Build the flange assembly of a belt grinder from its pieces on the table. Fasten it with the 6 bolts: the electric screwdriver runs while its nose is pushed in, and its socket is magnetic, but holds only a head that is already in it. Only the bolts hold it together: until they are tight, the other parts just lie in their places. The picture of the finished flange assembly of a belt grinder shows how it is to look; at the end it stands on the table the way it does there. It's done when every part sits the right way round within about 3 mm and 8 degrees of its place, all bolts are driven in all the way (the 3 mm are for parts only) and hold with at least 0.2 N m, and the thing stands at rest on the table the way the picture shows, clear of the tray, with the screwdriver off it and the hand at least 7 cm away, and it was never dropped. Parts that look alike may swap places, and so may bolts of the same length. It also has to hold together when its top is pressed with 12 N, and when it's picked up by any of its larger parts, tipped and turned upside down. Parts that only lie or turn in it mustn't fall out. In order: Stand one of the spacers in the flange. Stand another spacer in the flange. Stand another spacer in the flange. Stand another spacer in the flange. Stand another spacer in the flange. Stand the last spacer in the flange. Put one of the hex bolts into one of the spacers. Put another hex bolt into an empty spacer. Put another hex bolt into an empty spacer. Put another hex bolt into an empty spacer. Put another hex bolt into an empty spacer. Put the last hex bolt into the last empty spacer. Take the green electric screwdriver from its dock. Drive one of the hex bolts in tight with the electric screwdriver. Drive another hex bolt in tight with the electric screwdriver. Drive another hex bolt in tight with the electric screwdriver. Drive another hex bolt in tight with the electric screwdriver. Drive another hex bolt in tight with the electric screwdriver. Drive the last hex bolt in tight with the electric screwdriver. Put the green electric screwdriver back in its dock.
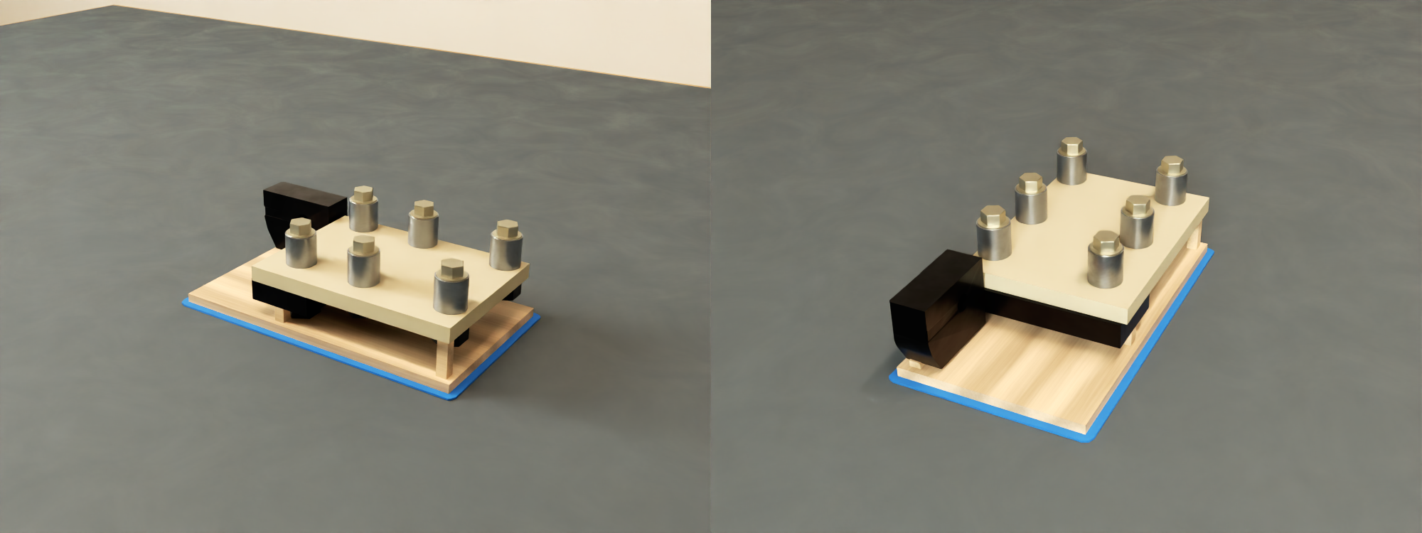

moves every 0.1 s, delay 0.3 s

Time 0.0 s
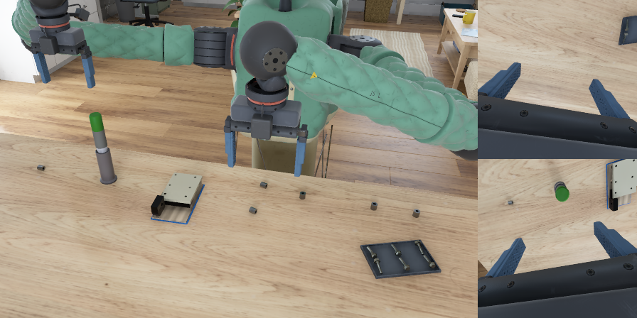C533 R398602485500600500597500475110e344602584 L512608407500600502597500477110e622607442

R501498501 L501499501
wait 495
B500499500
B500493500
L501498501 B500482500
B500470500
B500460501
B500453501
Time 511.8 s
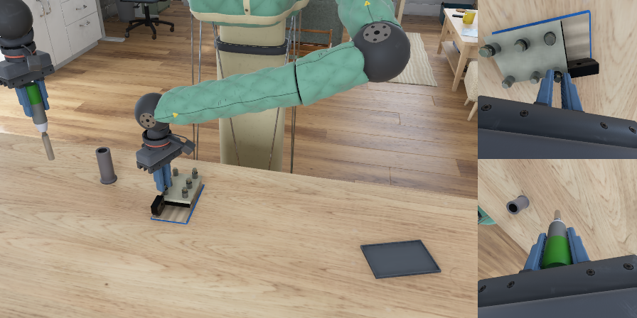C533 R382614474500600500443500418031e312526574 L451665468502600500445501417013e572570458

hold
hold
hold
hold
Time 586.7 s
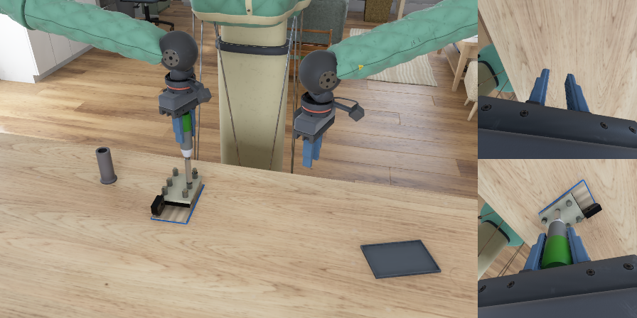C533 R468632475500600500444500417031e352548515 L541635454501600500446501416026e655538489

hold
R499503501
hold
hold
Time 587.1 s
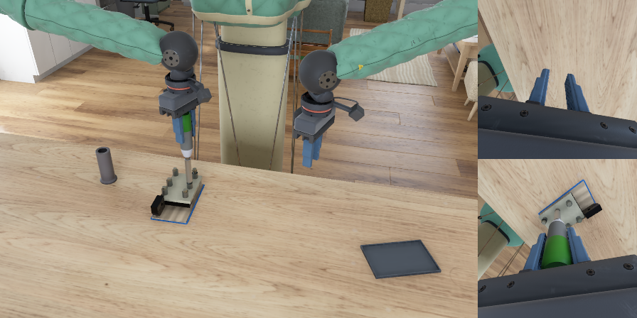C533 R468633475500600500444500417031e352548515 L541635454501600500446501416026e655538489

hold
R499503501
hold
R499503501
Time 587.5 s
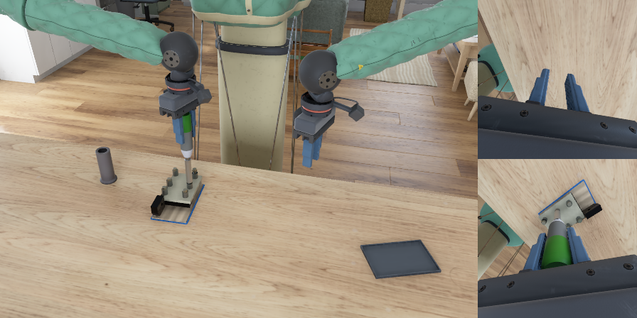C533 R468633475500600500444500417031e352548515 L541635454501600500446501416026e655538489

R498503501
hold
R498503501
R499503501
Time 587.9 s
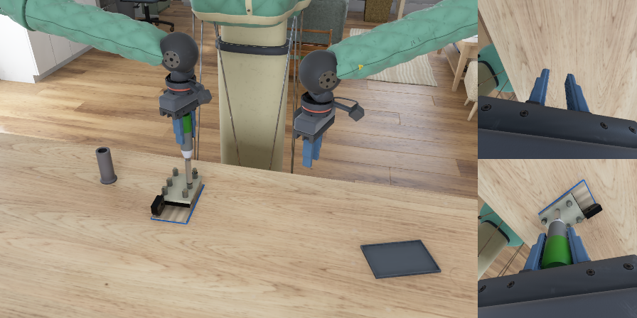C533 R468633475500600500444500417031e352548515 L541635454501600500446501416026e655538489

R499503501
hold
R499503501
R499504501
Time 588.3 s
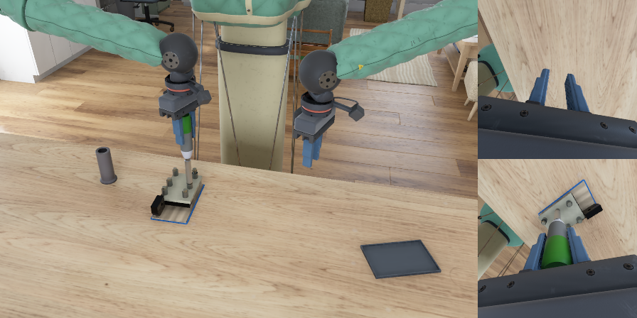C533 R468634475500600500444501417031e352548515 L541635454501600500446501416026e655538489

R499505501
R499505501
hold
R499498501
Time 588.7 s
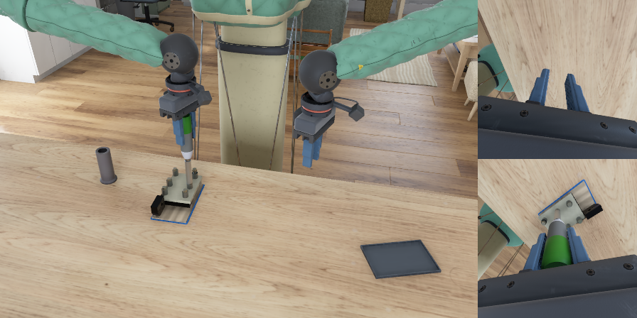C533 R468634475500600500444500417031e352548515 L541635454501600500446501416026e655538489

hold
hold
hold
hold
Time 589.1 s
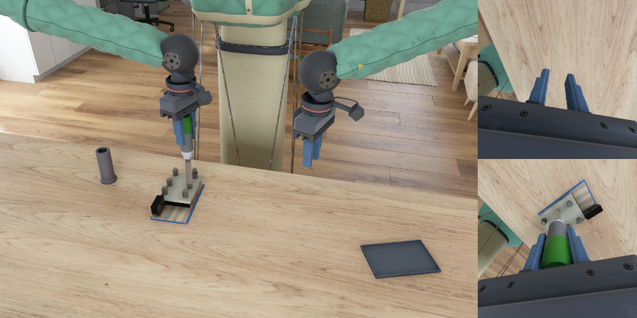C533 R468634475500600500444500417031e352548515 L541635454501600500446501416026e655538489

hold
hold
hold
hold
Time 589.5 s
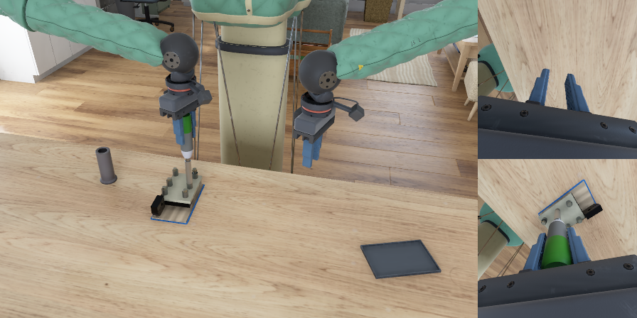C533 R468633475500600500444500417031e352548515 L541635454501600500446501416026e655538489

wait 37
R498499500
R498496501
R498491502
R499484504
R500482512
R501486522
